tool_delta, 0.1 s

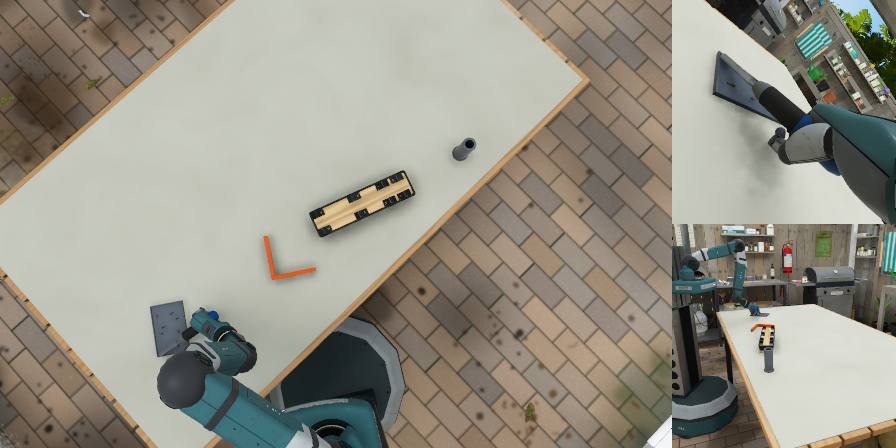R -366 1374 -111, -15 95 28, -86 -26 44, 0, tips 36 62 103, 20 35 71, 5 35 70. Base. Camera 1386, 1 99 11, 100 -1 0

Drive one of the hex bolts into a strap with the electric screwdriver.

R493494497507501500500t498503499i502510486m500509483 B500500500
